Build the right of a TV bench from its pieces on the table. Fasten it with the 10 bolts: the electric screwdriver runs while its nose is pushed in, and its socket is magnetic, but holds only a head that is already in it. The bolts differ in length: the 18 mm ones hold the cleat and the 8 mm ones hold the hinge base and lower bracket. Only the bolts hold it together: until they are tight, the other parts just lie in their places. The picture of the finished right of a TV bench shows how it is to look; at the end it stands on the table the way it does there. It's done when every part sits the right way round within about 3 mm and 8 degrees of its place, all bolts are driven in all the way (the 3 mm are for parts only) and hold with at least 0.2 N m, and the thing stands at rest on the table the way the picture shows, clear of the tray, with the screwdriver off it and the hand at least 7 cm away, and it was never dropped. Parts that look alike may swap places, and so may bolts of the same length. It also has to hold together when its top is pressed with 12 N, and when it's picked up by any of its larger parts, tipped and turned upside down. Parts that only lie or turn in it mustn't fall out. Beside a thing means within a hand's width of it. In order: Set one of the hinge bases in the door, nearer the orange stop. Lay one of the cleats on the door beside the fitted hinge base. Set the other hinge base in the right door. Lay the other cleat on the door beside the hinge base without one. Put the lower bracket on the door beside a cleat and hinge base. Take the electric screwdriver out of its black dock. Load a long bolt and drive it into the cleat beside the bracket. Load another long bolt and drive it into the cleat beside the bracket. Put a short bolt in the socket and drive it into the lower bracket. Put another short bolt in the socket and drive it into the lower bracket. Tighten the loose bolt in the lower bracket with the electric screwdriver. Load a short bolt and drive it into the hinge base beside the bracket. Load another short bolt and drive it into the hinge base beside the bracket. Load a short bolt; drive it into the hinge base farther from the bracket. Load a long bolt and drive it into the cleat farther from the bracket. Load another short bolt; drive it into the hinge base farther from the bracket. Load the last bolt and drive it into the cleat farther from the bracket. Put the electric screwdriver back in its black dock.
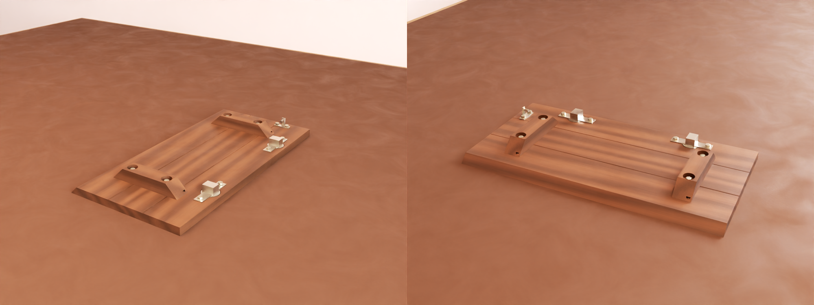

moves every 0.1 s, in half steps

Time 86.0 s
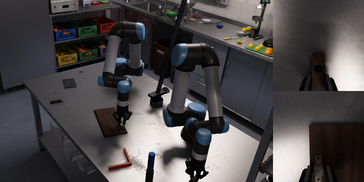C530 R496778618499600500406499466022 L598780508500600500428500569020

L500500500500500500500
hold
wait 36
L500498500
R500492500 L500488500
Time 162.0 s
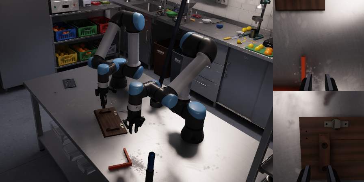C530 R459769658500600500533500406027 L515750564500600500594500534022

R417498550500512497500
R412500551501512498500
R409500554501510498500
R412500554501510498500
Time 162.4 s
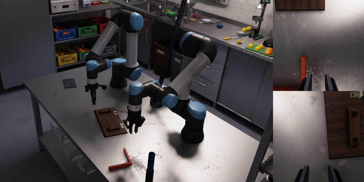C530 R441768669502600499525499403032 L515750564500600500594500534022

R412500554501512498500
R410500552501512498500
R413500549503510500500
R412502551503510500500
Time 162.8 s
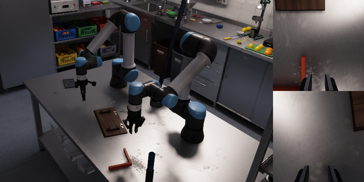C530 R421768680504600499517498401032 L515750564500600500594500534022

R410502552501510498500
R410502552501512498500
R410500552501512498500
R410500552501510498500
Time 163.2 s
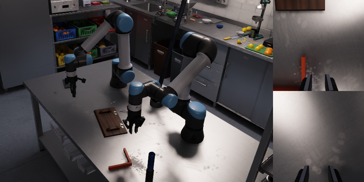C530 R402769691506600499508498400032 L515750564500600500594500534022

R410500552503510500500
R409502554503512500500
R413500552501512498500
R415500551501510498500
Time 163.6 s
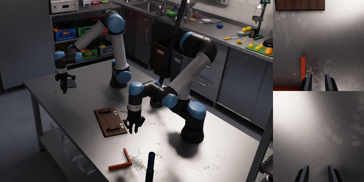C530 R382769703508600499500499400032 L515750564500600500594500534022

R413500552501510498500
R412502551501510498500
R412500551501510498500
R425506544501510498500
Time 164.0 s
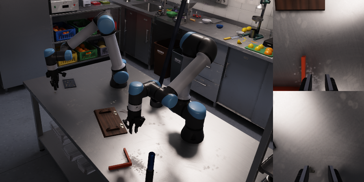C530 R363769714510600499492499400032 L515750564500600500594500534022

R449516532503508500500
R472524518502504501500
R489524507
R500518500
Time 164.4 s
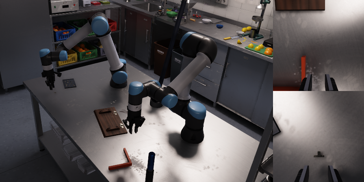C530 R355773719510599499489500401032 L515750564500600500594500534022

hold
hold
hold
hold
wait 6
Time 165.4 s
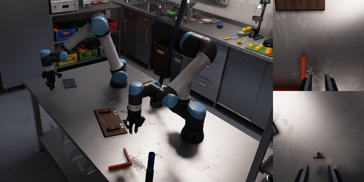C530 R355774718510600499489500401032 L515750564500600500594500534022

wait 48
R500502500500500500497
R503510500
R503520500
R503522500
